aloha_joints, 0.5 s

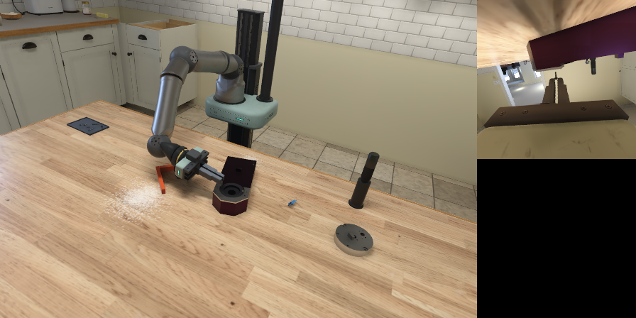R joints 4 70 26 63 66 65 59, 692 322 85, -1 98 -17, -99 1 11, 5. Torso joints 430. Base. Camera 1335 671 617, -77 -35 -53, -46 89 8
[0.075, 1.226, 0.456, 1.108, 1.145, 1.131, 1.038, 0.04, 0.430, 0.000, 0.000, 0.000]

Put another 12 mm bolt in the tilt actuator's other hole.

[0.074, 1.244, 0.457, 1.096, 1.145, 1.131, 1.030, 0.00, 0.430, 0.000, 0.000, 0.000]
